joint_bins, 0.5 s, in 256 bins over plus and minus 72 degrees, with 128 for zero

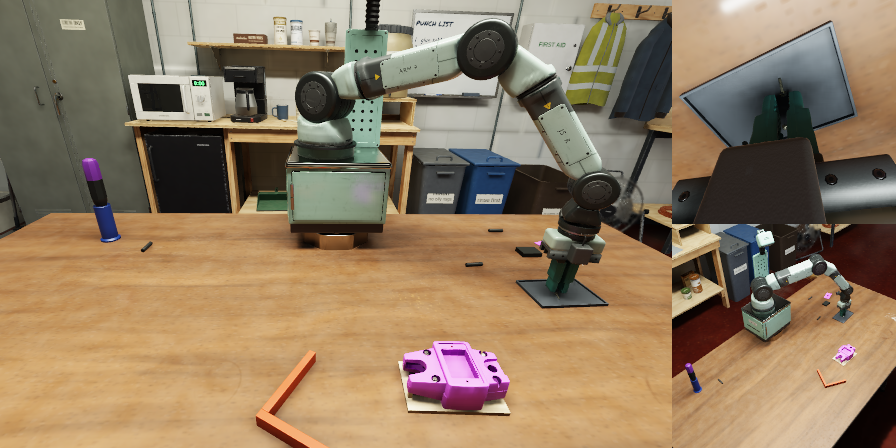R joints -57 69 3 73 -4 38 74, 298 471 785, -1 0 -100, -22 -98 0, 11. Camera 877 -56 1187, -91 6 -41, 5 100 3

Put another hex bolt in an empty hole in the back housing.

128 129 128 128 128 127 128 30
